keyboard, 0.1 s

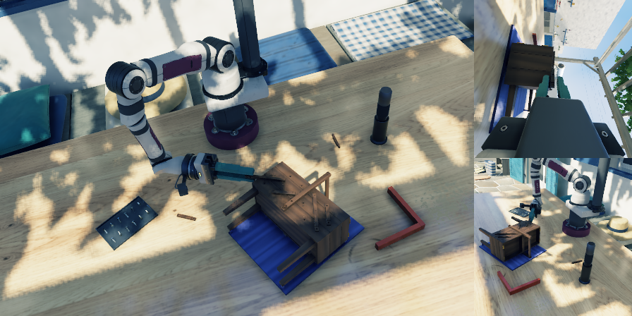R -87 826 677, 96 0 -28, 0 -100 0, 16. Camera 947, -11 74 66, 99 14 0

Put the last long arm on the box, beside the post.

> d1 w1 e3
